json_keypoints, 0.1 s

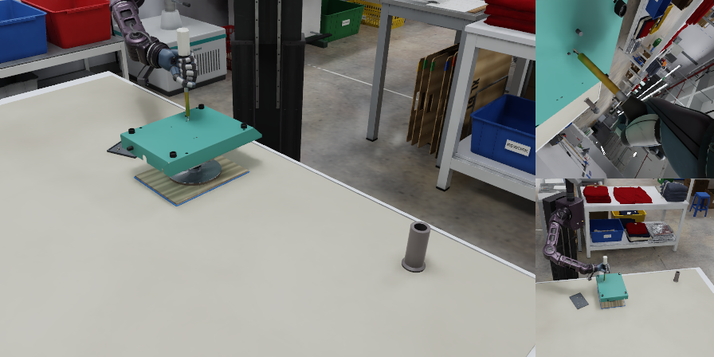R 579 -186 257, 95 31 -8, -32 94 -15, 0, tips 30 54 86, 17 31 59, 4 29 58, -8 26 55, -18 25 54. Base. Camera 1779 8 705, -86 0 -51, -1 100 1
{"arm": {"points": [465.5, -223.6, 267.2, 582.4, -195.8, 258.7, 576.0, -177.1, 255.8], "thumb": [29.5, 53.8, 86.1], "index": [16.8, 30.6, 58.5], "middle": [4.5, 29.4, 58.5], "ring": [-7.7, 25.8, 55.1], "little": [-17.9, 24.8, 53.6]}, "base": [0.0, 0.0, 0.000]}

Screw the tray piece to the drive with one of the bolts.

{"arm": {"points": [465.9, -223.8, 269.6, 582.7, -195.9, 261.5, 576.4, -177.2, 258.6], "thumb": [28.8, 56.2, 85.3], "index": [18.4, 37.6, 47.5], "middle": [4.2, 39.3, 48.3], "ring": [-8.8, 36.6, 44.0], "little": [-18.7, 34.7, 38.5]}, "base": [0.0, -0.1, 0.000]}
